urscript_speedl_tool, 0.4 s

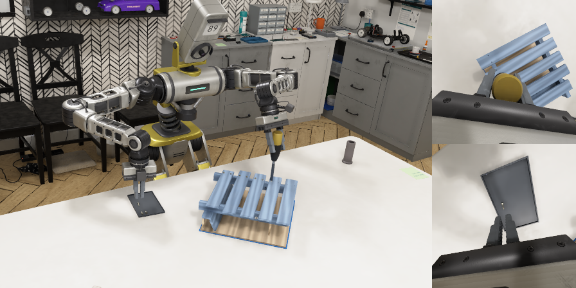R -205 886 1432, 0 100 0, 95 0 32, 9. L 270 712 1517, 26 90 -35, -81 1 -58, 36. Base. Camera 944, 3 42 90, 100 -7 0

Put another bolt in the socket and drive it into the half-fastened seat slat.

speedl(in_tool([0.000, 0.000, 0.000, 0.00, 0.00, 0.00]), a=5) # right
rq_move(233) # right
speedl(in_tool([-0.003, -0.002, 0.005, 0.00, 0.00, 0.00]), a=5) # left
rq_move(194) # left
set_base([0.000, 0.000, 0.000])
